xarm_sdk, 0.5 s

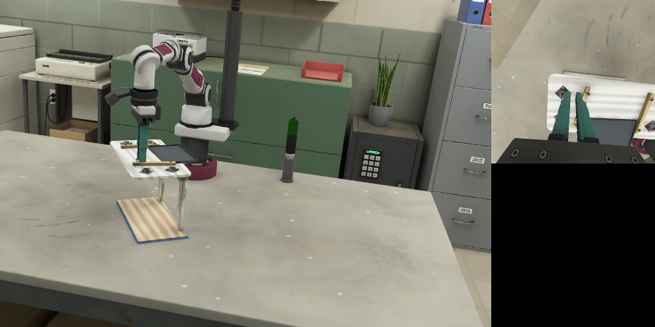R 539 6 226, 0 -1 -100, -81 -59 1, 9. Camera 1778 473 669, -94 -15 -32, -19 98 9
arm.set_servo_cartesian([539.4, 6.5, 226.0, 179.7, -0.3, -54.1])
arm.set_gripper_position(98)

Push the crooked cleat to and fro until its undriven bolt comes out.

arm.set_servo_cartesian([540.9, 9.9, 225.5, 179.6, -0.2, -54.2])
arm.set_gripper_position(839)
